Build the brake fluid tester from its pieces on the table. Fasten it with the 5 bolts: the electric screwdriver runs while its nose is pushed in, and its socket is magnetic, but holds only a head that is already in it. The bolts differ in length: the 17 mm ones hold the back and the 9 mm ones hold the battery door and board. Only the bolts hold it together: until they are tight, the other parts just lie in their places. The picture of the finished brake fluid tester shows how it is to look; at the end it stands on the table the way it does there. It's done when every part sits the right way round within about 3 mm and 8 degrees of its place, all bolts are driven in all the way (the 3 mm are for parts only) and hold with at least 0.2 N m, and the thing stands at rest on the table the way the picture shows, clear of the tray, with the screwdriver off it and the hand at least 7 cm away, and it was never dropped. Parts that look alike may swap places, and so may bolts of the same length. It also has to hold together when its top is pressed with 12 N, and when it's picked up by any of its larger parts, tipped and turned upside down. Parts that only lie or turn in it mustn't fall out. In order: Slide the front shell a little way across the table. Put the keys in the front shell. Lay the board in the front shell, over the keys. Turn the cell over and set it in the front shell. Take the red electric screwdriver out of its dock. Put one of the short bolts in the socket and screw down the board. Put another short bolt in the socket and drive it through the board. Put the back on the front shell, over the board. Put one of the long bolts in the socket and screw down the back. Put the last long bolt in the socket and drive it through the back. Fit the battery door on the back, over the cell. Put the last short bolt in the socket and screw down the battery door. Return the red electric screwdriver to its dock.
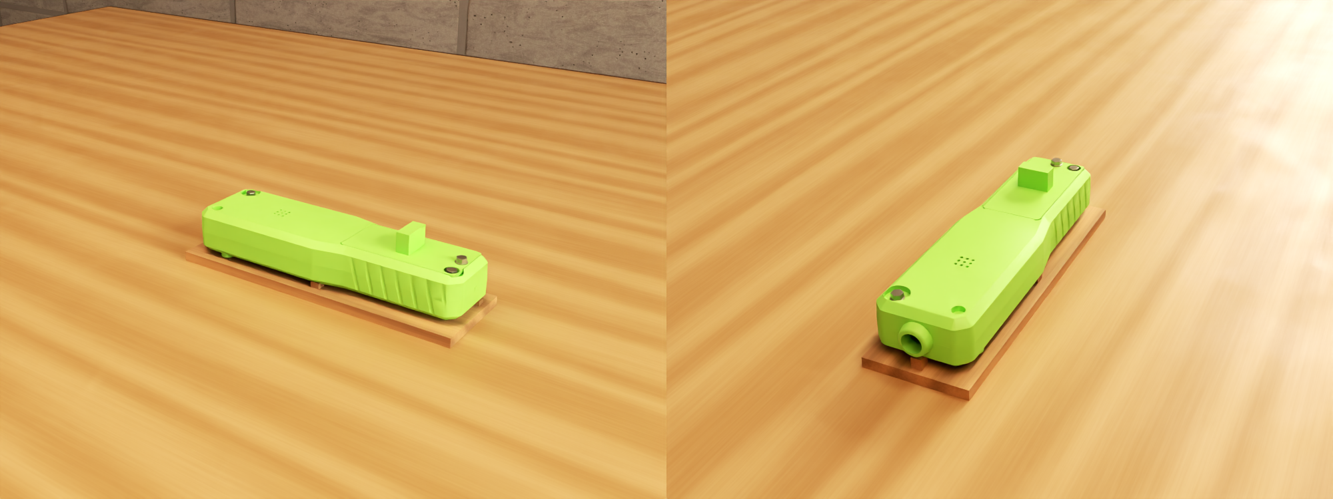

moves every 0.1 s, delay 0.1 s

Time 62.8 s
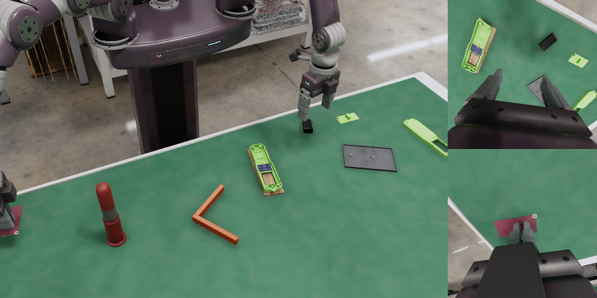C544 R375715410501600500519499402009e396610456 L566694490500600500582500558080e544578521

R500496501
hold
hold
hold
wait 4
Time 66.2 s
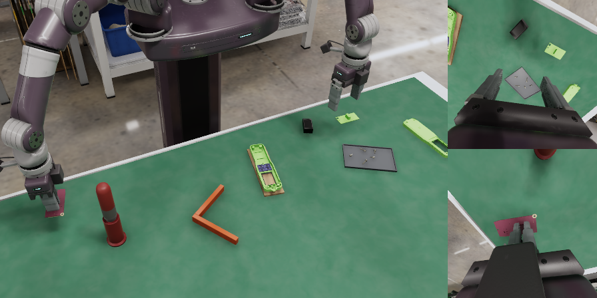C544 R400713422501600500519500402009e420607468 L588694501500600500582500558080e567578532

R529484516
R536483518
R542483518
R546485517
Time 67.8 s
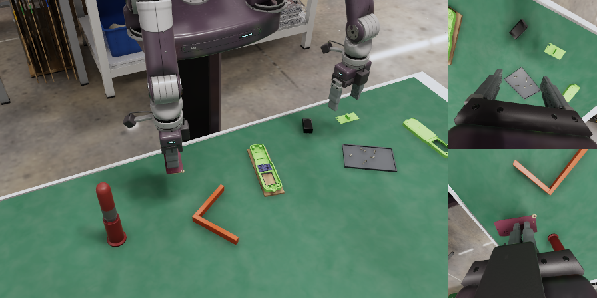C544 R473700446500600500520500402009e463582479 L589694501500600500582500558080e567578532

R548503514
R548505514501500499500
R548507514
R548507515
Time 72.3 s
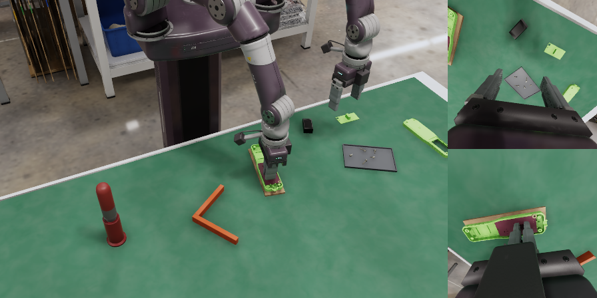C544 R535726459500600501521501402009e505611486 L589695502500600500582500558080e567578532

hold
R499499500
hold
R499499500500500500505
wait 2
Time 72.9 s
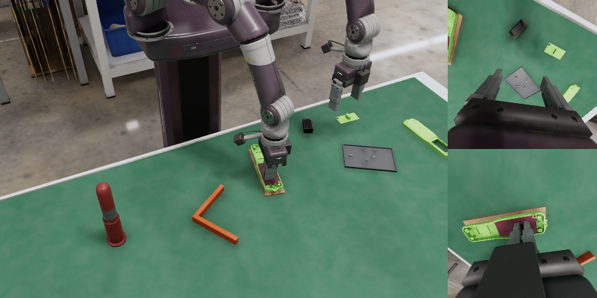C544 R535726459500600501521501402014e505611485 L589695501500600500582500558080e567578532

R499499502500500500497
R499499503500500500503
R500499503
hold
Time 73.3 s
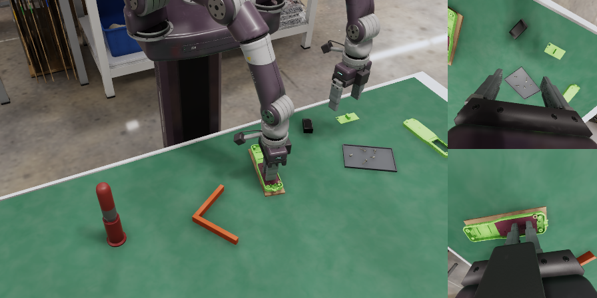C544 R535726459500600501521501402016e505611486 L589695501500600500582500558080e567578532

R499500501
R499501500
R499502500
R499503500
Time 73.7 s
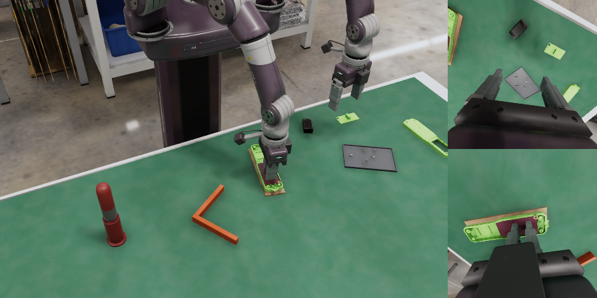C544 R535726459500600501521501402016e506611486 L589694502500600500582500558080e567578532

hold
hold
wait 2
R499503500500500500495
R499502500
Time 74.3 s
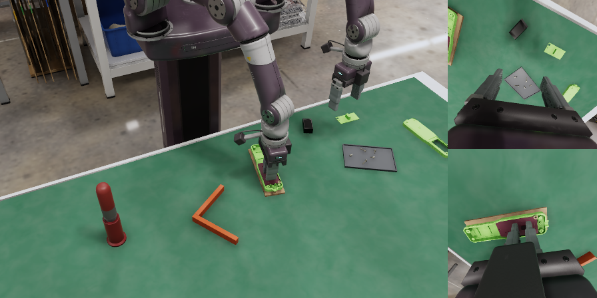C544 R535726459500600501521501402016e505611486 L589695502500600500582500558080e567578532

R499499500
R499498501
R498498502
R497498502
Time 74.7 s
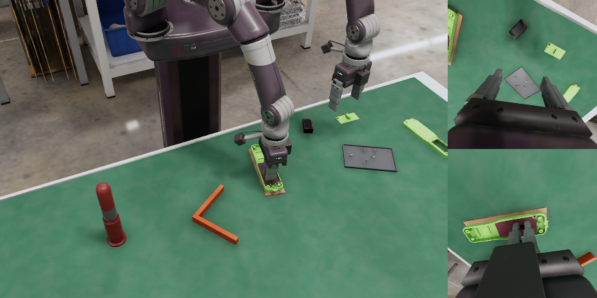C544 R535726459500600501521501402011e505611486 L589695501500600500582500558080e567578532

hold
R498499500
R498499499
R498499498
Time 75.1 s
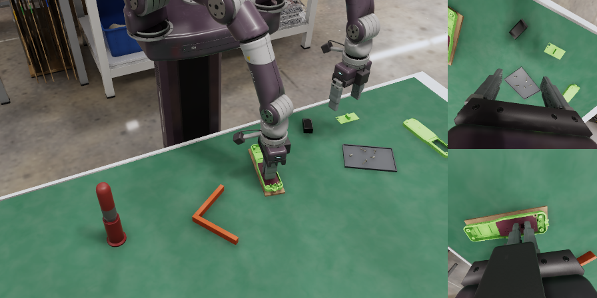C544 R534726460500600501521501402011e505610486 L589695502500600500582500558080e567578532

R499499498500500500506
R499500498
R499499498
R499499499
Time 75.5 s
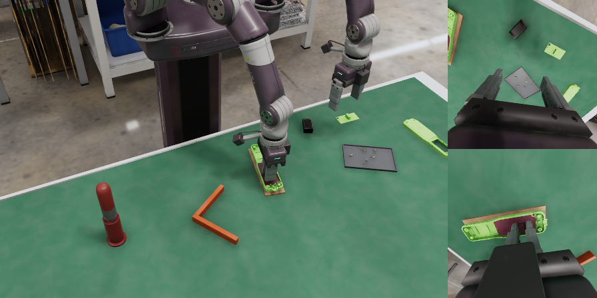C544 R534726459500600501522501402017e505611485 L589695501500600500582500558080e567578532

R499500500
R499502500
R499502500
R499502500
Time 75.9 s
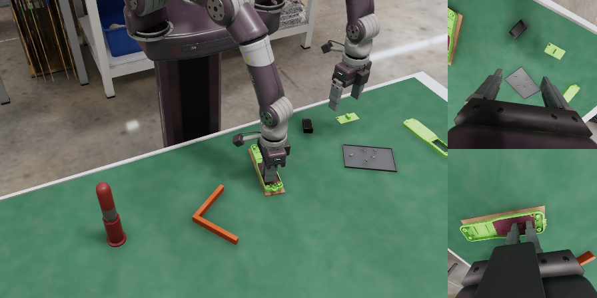C544 R534726458500600501521501402017e505611485 L589695501500600500582500558080e567578532

hold
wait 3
R499500501
R499499501
R499496501500500500516
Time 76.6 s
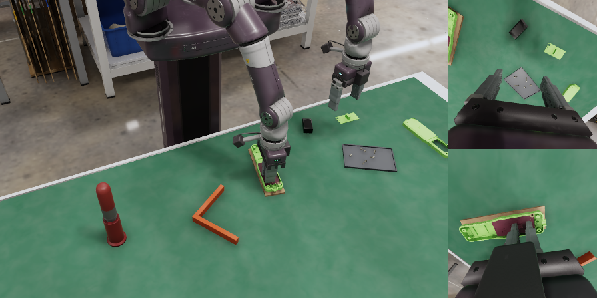C544 R534726458500600501521501402017e505612485 L589695501500600500582500558080e567578532

R499491502
R499485502
R500480503
R500477503
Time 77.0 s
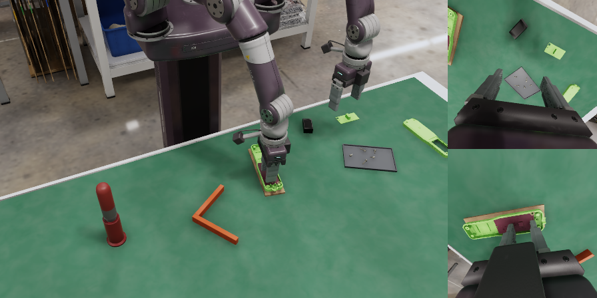C544 R534723458500600501521501402033e504609485 L589695501500600500582500558080e567578532

R500480502
R500486501
hold
hold
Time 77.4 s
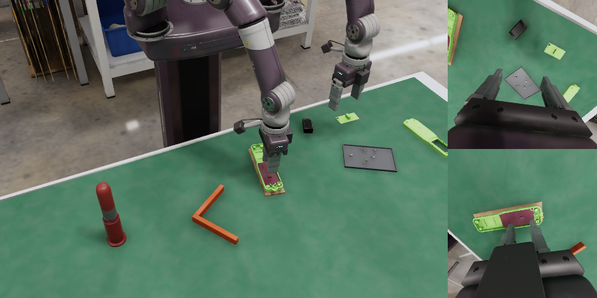C544 R534715459500600501522501402033e503602487 L589695502500600500582500558080e567578532

R499499500
hold
hold
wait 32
L498501501500501500500
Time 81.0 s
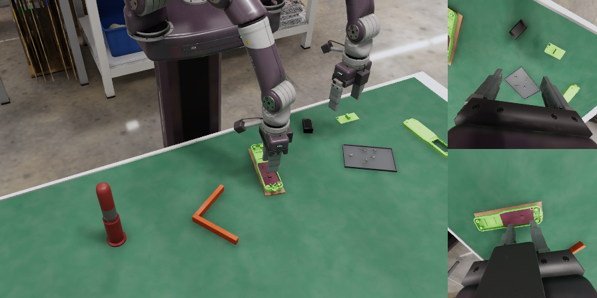C544 R534715459500600502522501402033e503602487 L589695501500600500582500558080e567578532

L496503503500503500500
L492508505500507500496
L487513507500511500500
L482518511500516500500
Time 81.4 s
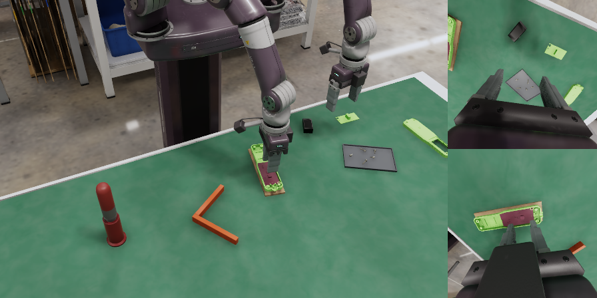C544 R534715459500600502522501402033e503602487 L587697503500600500586500552076e567579531

L477522514499520500500
L474524517499523500500
L473524520500524500500
L475521520500522500500
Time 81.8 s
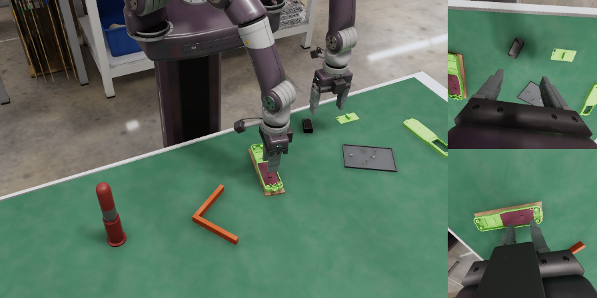C544 R534715459500600502522502402033e503602487 L577707509500600500597500524076e566583529

L479517517500518500500
L484512513500513500500
L489507509500509500500
L494503505500505500500
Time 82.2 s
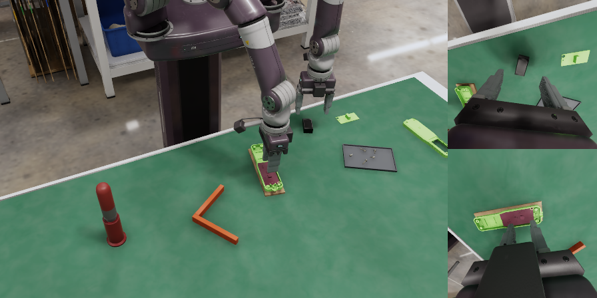C544 R534715459500600502522501402033e503602487 L570714515500600500600500500076e564588526

hold
hold
hold
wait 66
L499500501500500500467
